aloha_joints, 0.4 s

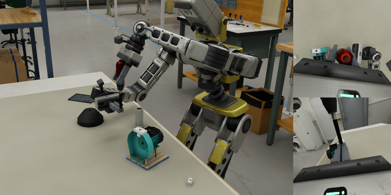R joints 34 16 -14 79 107 -70 110, 539 -48 174, 17 98 2, 99 -17 0, 3. L joints 109 8 -83 75 80 -85 53, 549 -41 310, 50 -13 -85, -26 -97 0, 30. Torso joints 326. Base. Camera 1278 920 724, -62 -68 -38, -74 67 1
[1.894, 0.134, -1.452, 1.304, 1.404, -1.480, 0.930, 0.27, 0.602, 0.279, -0.251, 1.375, 1.860, -1.216, 1.917, 0.02, 0.326, 0.000, 0.000, 0.000]

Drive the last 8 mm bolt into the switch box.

[1.893, 0.135, -1.453, 1.307, 1.403, -1.478, 0.932, 0.18, 0.602, 0.280, -0.253, 1.375, 1.860, -1.215, 1.918, 0.16, 0.326, 0.000, 0.000, 0.000]
